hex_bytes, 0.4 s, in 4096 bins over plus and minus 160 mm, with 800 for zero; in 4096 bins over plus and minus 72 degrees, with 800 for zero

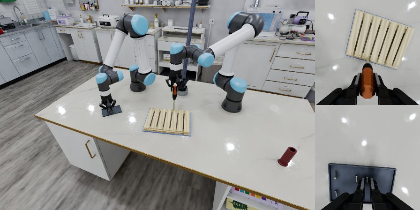R -394 777 985, -1 100 0, -90 -1 -44, 10. L 106 587 967, 0 100 -1, -99 0 -12, 29. Camera 805, -2 60 80, 100 3 0

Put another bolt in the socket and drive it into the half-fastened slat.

8027F98018068017FEFFF8007FE851800800800E1F
